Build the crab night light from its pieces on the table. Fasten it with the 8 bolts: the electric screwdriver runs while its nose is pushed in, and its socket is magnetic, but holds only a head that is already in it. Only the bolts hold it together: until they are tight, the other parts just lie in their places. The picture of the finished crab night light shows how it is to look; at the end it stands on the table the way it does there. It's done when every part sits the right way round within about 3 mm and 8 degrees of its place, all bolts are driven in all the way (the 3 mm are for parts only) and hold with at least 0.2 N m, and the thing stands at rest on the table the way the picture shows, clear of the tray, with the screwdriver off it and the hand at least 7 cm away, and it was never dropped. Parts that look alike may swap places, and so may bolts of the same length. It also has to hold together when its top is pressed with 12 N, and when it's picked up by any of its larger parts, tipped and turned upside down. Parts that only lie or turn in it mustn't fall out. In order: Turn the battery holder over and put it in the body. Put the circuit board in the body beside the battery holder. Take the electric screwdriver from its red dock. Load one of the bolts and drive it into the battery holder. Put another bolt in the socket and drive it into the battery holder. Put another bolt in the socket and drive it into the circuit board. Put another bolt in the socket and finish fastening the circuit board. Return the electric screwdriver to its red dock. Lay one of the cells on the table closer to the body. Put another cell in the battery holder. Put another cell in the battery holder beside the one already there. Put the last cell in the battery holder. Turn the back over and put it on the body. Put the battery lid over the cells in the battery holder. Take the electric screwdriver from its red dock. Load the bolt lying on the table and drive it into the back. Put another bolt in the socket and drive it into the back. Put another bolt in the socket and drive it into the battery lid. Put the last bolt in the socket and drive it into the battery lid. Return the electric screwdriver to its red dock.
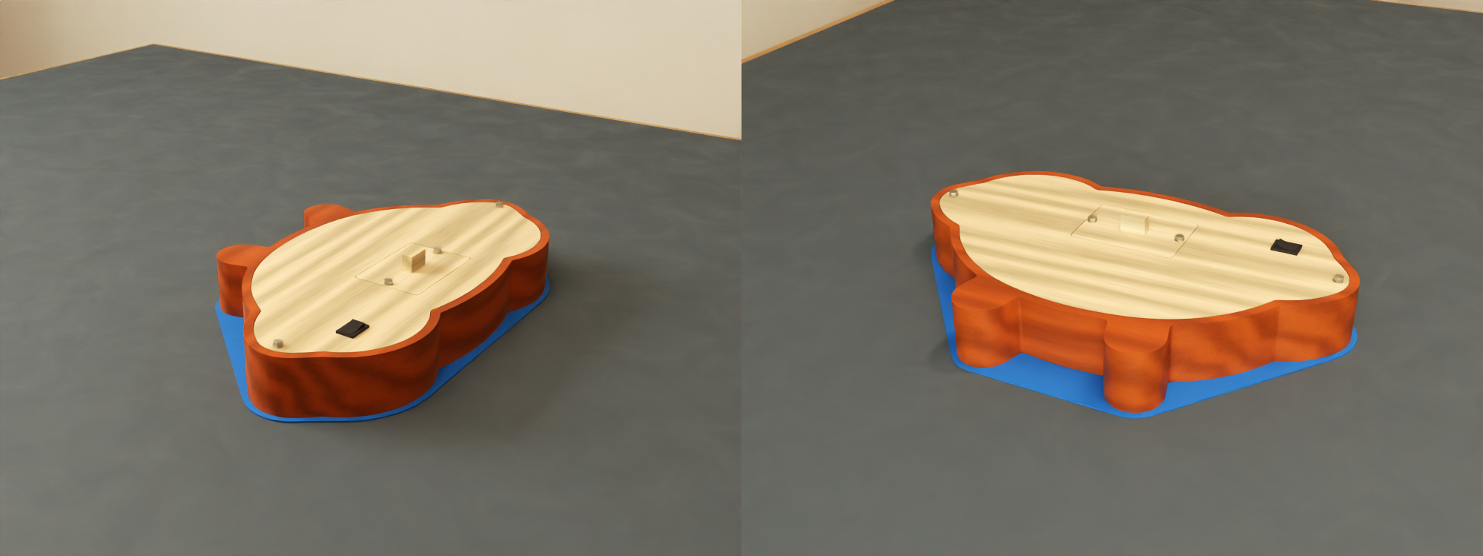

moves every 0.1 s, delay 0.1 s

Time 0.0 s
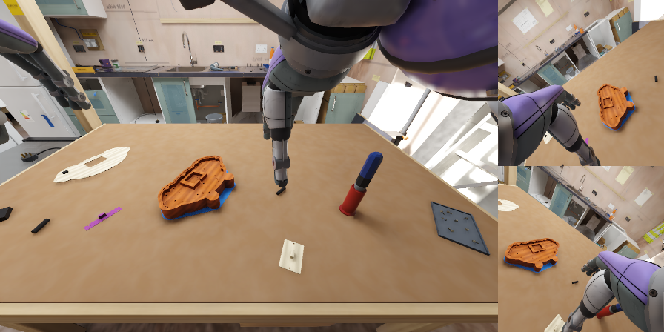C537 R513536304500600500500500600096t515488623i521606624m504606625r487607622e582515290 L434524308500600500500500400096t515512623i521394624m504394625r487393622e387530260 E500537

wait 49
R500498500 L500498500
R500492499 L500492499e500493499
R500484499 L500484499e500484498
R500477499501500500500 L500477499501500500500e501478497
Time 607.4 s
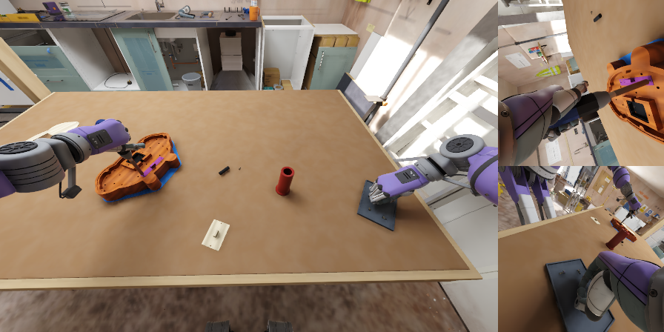C550 R605622314500600500400500491000t517539606i519552608m506544568r490541560e622551251 L407580348448538576417498444000t565404578i521464581m504467573r489473553e378533238 E500550

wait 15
R500498500t501505498i501494497
R500494500t501509495i502490494 L500501500
R499490501t502515491i503486489m500500498r500501498 L500503499
R495487501t502515490i503485489m500500497 L500504499
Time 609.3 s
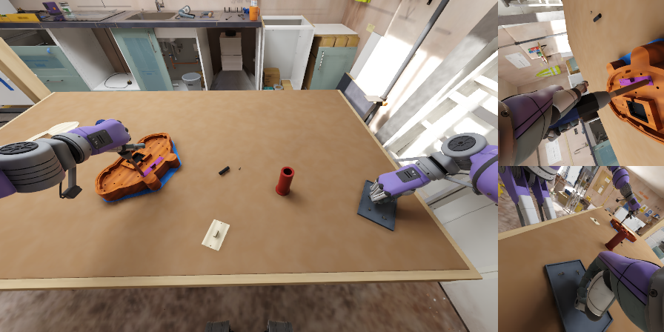C550 R605621314500600500400500491000t517539607i519552608m506544568r490541560e622551251 L407581348448538576417498444000t565404578i521464581m504467573r489473553e378533238 E500550

R489484501t502516490r500501497 L500504500
R481478503m500500497 L500505500
R475471505500499501500m500501498 L500505500e501497503
R472468505502498501500r500501499 L500506500
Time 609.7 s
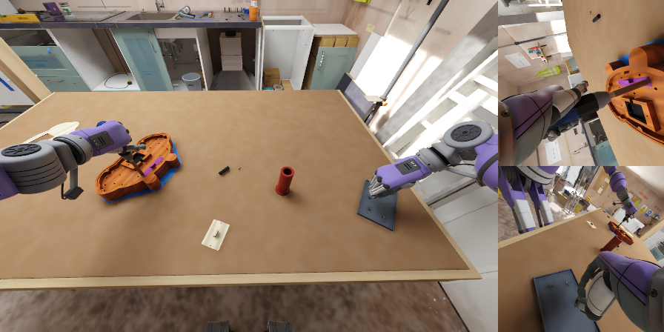C550 R596611316500600500400500490000t518540607i520552608m506544564r490543557e621547251 L404581348447538576417498444000t565404578i521464581m504467573r489473553e375532238 E500550

R469466505504497501500i503485488 L500506500
R468466504505495502500
R469466503505494503500
R469466503506494502500
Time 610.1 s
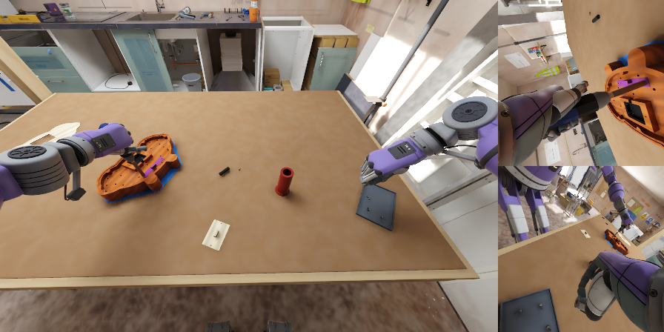C550 R582597318498600506401499484000t517540607i519552608m506545563r490544556e621544252 L404583348448538576417498444000t565404578i521464581m504467573r489473553e376532239 E500550

R470468503506494502500
R468470504506494503500
R465476504506494503500
R460485505506494502500e495500514
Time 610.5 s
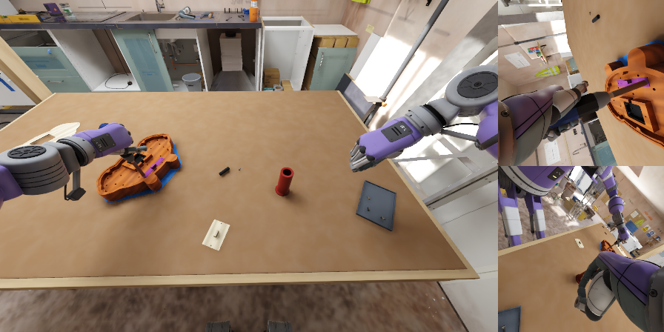C550 R568584320494599515403498475000t517540607i519552608m506545563r490544556e621543254 L404583348448538576417498444000t565404578i521464581m504467573r489473553e376532239 E500550

R457494504506494502500
R455498504506494502500 L500504500
R454499505506495502500
R453500504507495502500
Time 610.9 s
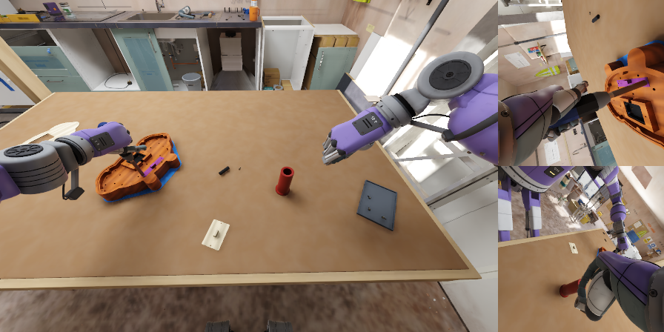C550 R549580321491597523406499466000t517540607i519552608m506545563r490544556e617543261 L404582348448538576417498444000t565404578i521464581m504467573r489473553e376532238 E500550

R453499504507494502500 L500505499
R452499505506494503500
R453500506506494503500e479506524
R453500505507493502500
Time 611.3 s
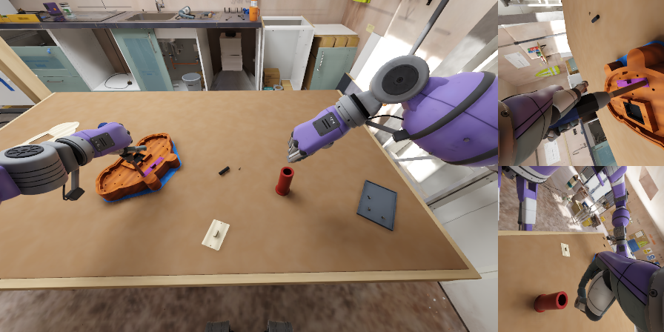C550 R528579323485594531409499458000t517540607i519552608m506545563r490544556e610548271 L404582348448538576417498444000t565404578i521464581m504467573r489473553e376532238 E500550

R453500505508493502500
R453502505509492503500 L500505500
R455502505509492503500
R458501504508493503500
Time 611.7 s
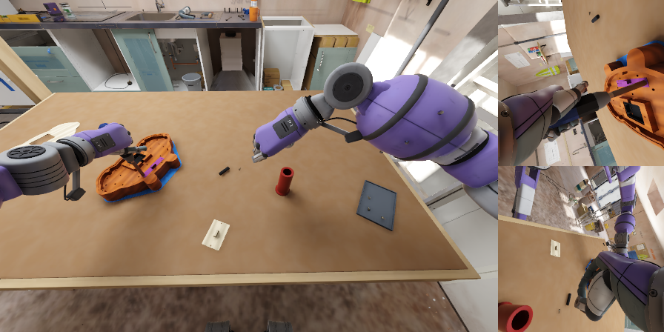C550 R508580326478589541414502448000t517540607i519552608m506545563r490544556e598552282 L404583348448539576417498444000t565404578i521464581m504467573r489473553e376532239 E500550

R463500504508493502500
R473500503506495502500e484500511
R483500501504497501500
R493499500
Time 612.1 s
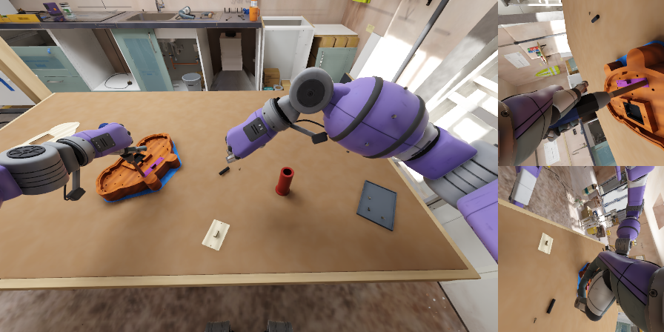C550 R493580327472584547419505441000t517540607i519552608m506545563r490544556e588554288 L404583348448539576417498444000t565404578i521464581m504467573r489473553e376532239 E500550

L500504500501500500500
R499500501500500501500
L500505500
hold
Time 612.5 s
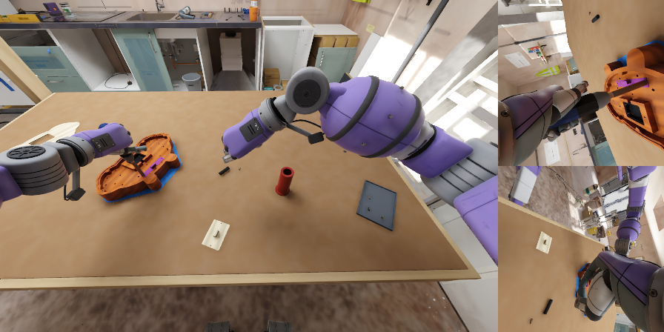C550 R492579327471583548420506441000t517540607i519552608m506545563r490544556e587553289 L404583348448539576417498444000t565404578i521464581m504467573r489473553e376532239 E500550

L500504500
hold
hold
hold
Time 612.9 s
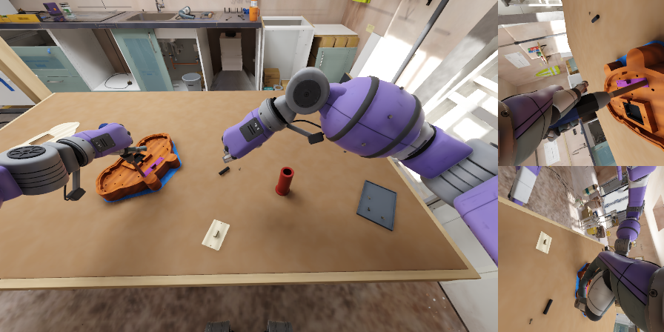C550 R492579327471583548420505441000t517540607i519552608m506545563r490544556e587553289 L404583348448539576417498444000t565404578i521464581m504467573r489473553e376532239 E500550

L500504500
hold
hold
hold
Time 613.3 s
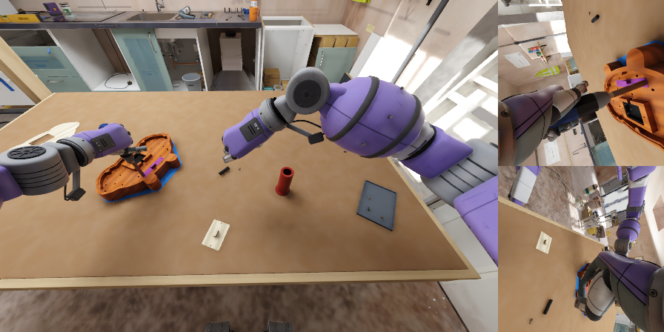C550 R492579327471583548420505441000t517540607i519552608m506545563r490544556e587553289 L404583348448539576417498444000t565404578i521464581m504467572r489473552e376532239 E500550

L500504500i500499493m501498494
hold
hold
L500504500
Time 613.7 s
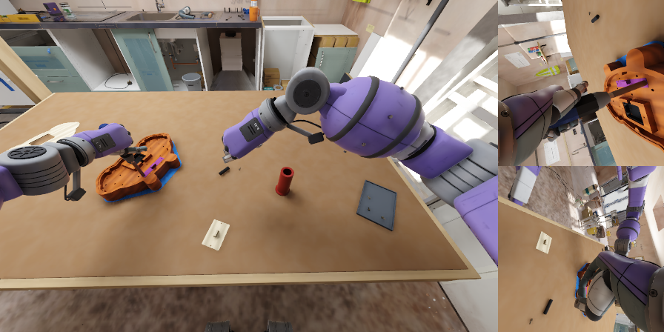C550 R492579327471583548420505441000t517540607i519552608m506545563r490544556e587553289 L404583348448539576417498444000t565404578i521465580m505467572r489473552e376532239 E500550

hold
Rt503515491
hold
hold
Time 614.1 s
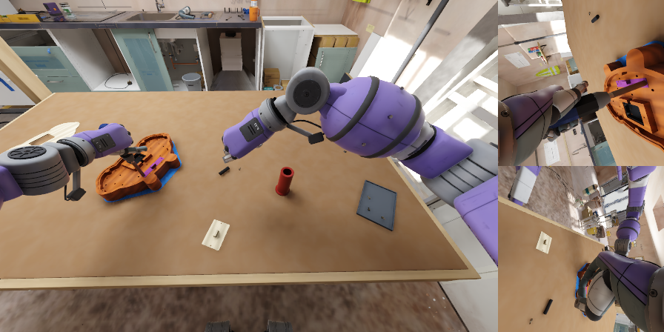C550 R492579327471583548420505441000t517540607i519552608m506545563r490544556e587553289 L404583348448539576417498444000t565404578i521465580m505467572r489473552e376532239 E500550

hold
hold
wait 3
L500500500
L500493500
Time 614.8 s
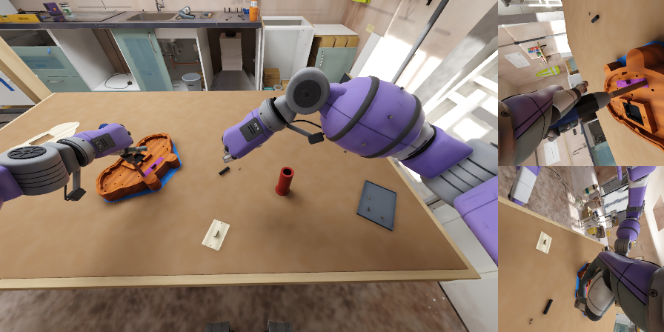C550 R492579327471583548420505441000t517540607i519552608m506545563r490544556e587553289 L404583348448539576417498444000t565404578i521465580m505467572r489473552e376532239 E500550

L501486501
L504480502
L512477502500501499500
L520477505498502497500
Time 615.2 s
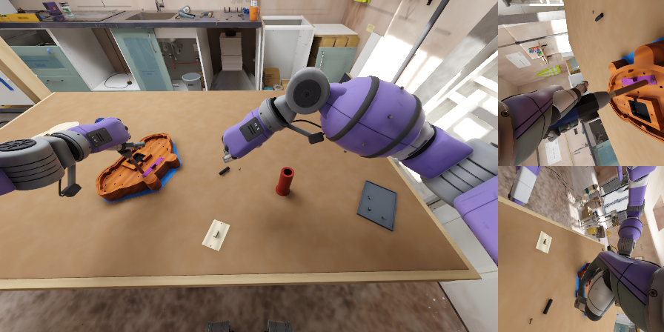C550 R495581327471583548419505441000t517540607i519552608m506545563r490544556e590554288 L408579348448538576417498445000t565404578i521464580m505467572r489473553e378533237 E500550

L529480508496505494500e503491514
L536484510494508491500
L539488512493509489500
L540488513493510489500e507487526
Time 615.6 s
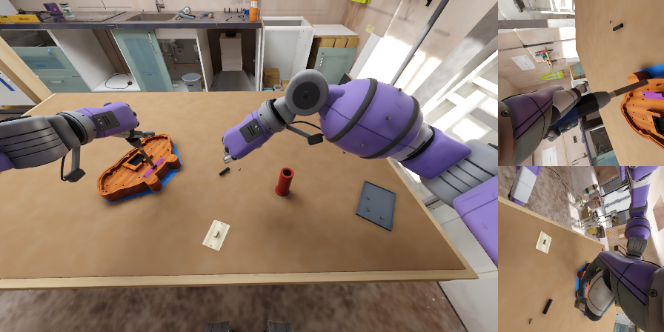C550 R492580328471583548420505441000t517540607i519552608m506545563r490544556e587554289 L417571352456546577413502450000t565404578i521464580m505467572r489473553e377530243 E500550

Re500503501 L541488514492510489500
R501500500 L539489514492510488500e511482528
Re500502501 L539491513492510488500
L538488513493510488500e516476528
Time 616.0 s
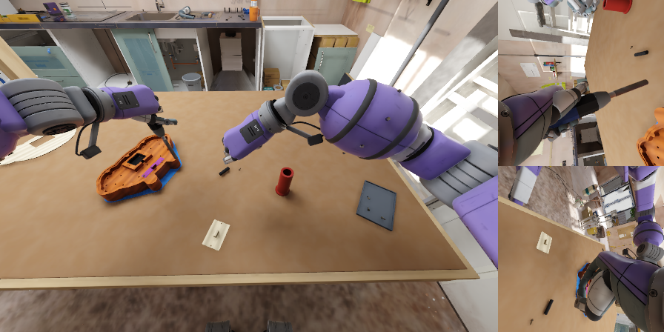C550 R492581327471583547420505441000t517540607i519552608m506545563r490544556e587554288 L433567357474559577409510461000t565404578i521464580m505467572r489473553e380524254 E500550

Re499504502 L537493511492509489500e517478527
L535487512494508490500e517484524
L534495510493508491500e514502523
Re499498501 L536488512494509489500
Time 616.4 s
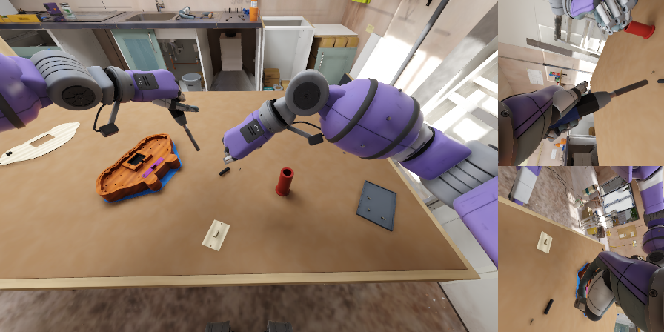C550 R492581327471583547420505441000t517540607i519552608m506545563r490544556e587554289 L452563363497570571406523473000t565404578i521465580m505467572r489473553e387516266 E500550

L539491513492510489500
L540492513492510489500
L539488513493509489500
L530496507494507491500
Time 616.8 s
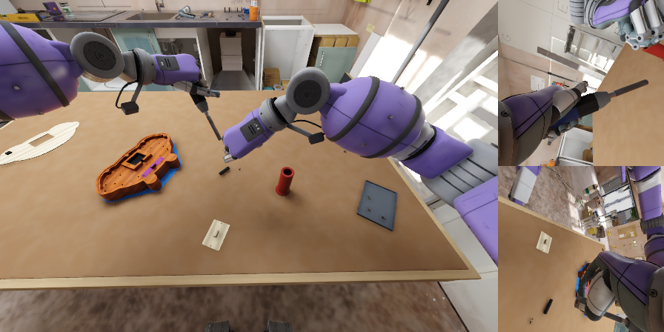C550 R495580327471583548419506441000t517540607i519552608m506545563r490544556e590555288 L472559368518575563408536484000t565404578i521465580m505467572r489473553e397524277 E500550

L522500502496505493500e512509512
L515505497498503496500
L511508494
L508510492
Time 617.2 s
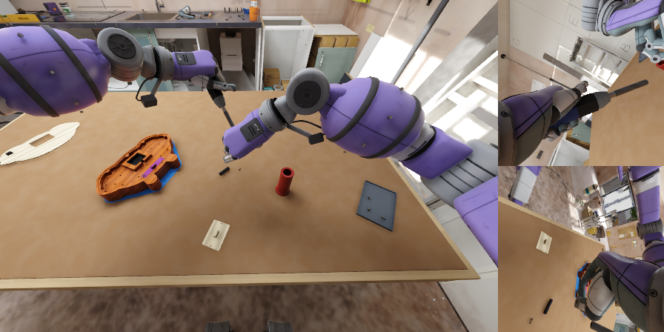C550 R492580327471583548419506441000t517540607i519552608m506545563r490544556e588554289 L480558370530577556411544488000t565404578i521465580m505467572r489473553e400528283 E500550

L506508492
L502505495
L500501498
hold
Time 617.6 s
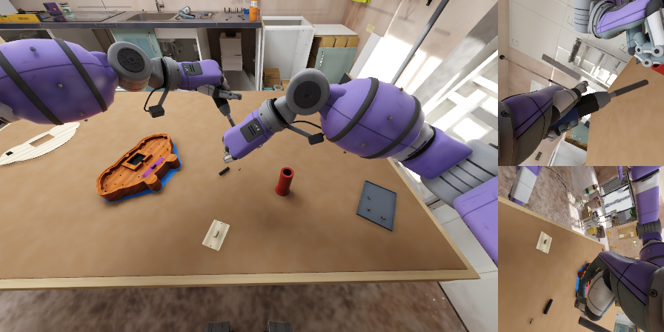C550 R492580327471583547420505441000t517540607i519552608m506545563r490544556e588554289 L483562367531577557411544489000t565404578i521465580m505467572r489473553e400529282 E500550

hold
hold
L500499500499500500500
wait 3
L500499499
hold
hold
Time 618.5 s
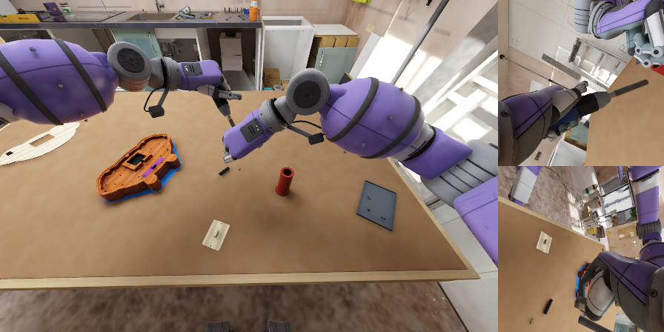C550 R492580327471583547420505441000t517540607i519552608m506545563r490544556e588554289 L483562367531577556411544488000t565404578i521465580m505467572r489473553e400529282 E500550

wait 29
Ri504484487
hold
hold
hold
hold
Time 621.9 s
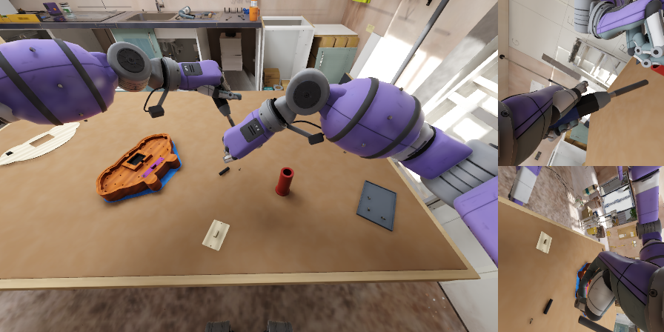C550 R492580327471583547420505441000t517540607i519551608m506545563r490544556e588554289 L483562367531577556411544488000t565404578i521465580m505467572r489473553e400529282 E500550

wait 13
R501501501
R503503506
R505505512
R507506515
R508506515
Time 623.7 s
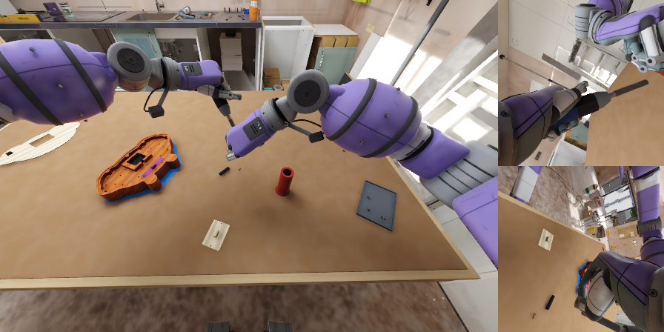C550 R494581331471583547420505441000t517540607i519551608m506545563r490544556e587554289 L483562367531577556411544488000t565404578i521465580m505467572r489473553e400529282 E500550

R507505514
R505503511
R502500506
R500497503
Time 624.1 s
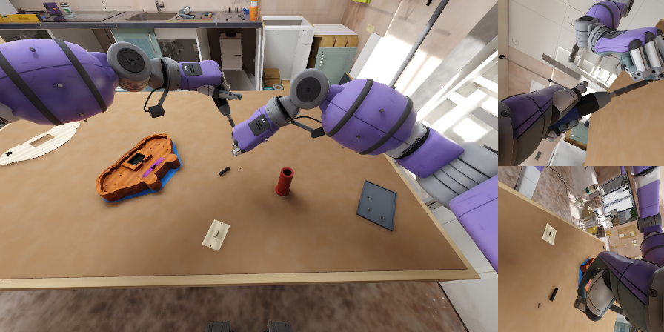C550 R496583336471583547420505441000t517540607i519551608m506545563r490544556e587555289 L483562367531577556411544488000t565404578i521465580m505467572r489473553e399529282 E500550

R499497501
hold
hold
hold
R500500500
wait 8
R500499500
hold
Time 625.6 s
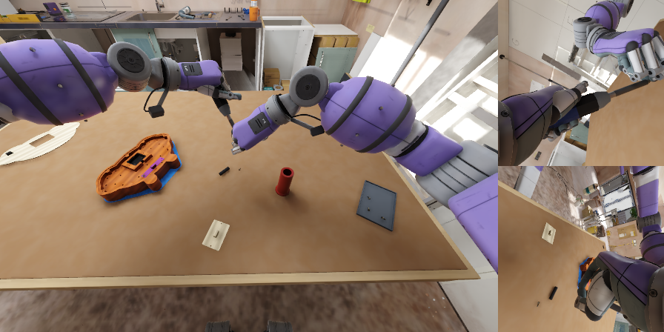C550 R496583337471583547420505441000t517540607i519551608m506545563r490544556e586554289 L483562367531577556411544488000t565404578i521465580m505467572r489473553e400529282 E500550

R500499500
R500499500
hold
R500499500
hold
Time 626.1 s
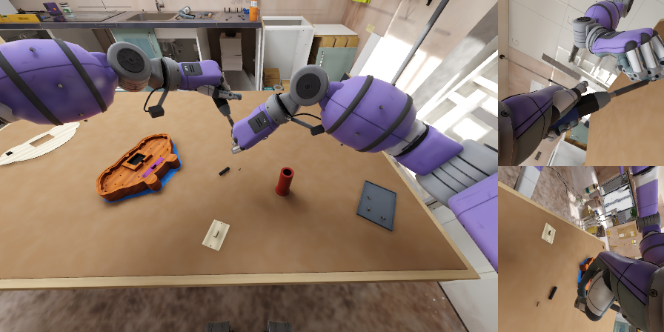C550 R496582337471583547420505441000t517540607i519551608m506545563r490544556e586554289 L483562367531577556411544488000t565404578i521465580m505467572r489473553e400529282 E500550

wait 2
R500499501
Rt503515492
R499499500
R500500500
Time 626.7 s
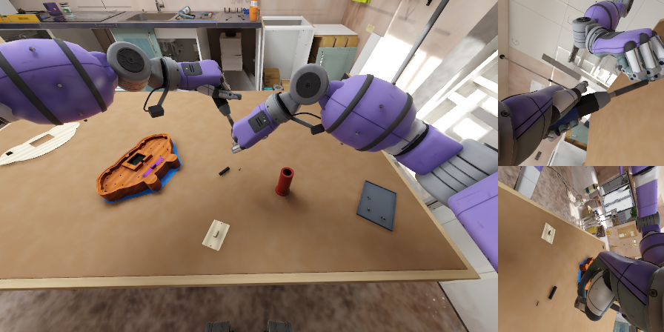C550 R496582337471583547420505441000t517540607i519552608m506545563r490544556e586554289 L482562367531577556411544488000t565404578i521465580m505467572r489473552e400529282 E500550

R500500500
hold
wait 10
R500499500501501498500
R499499500503505496500
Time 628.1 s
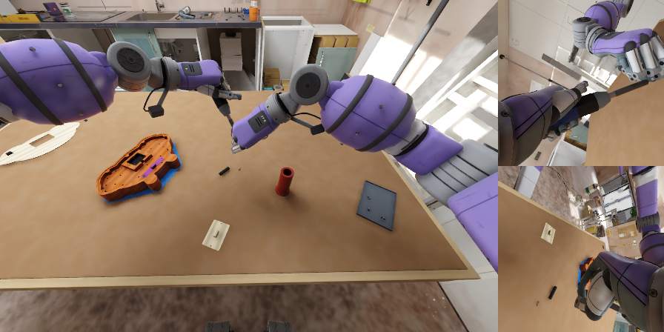C550 R496582337471583547420505441000t517540607i519552608m506545563r490544556e586554289 L483562367531577556411544488000t565404578i521465580m505467572r489473552e400529282 E500550

R498499499505508495500
R499500499506508494500
R499500499506508493500
R499500500505509493500
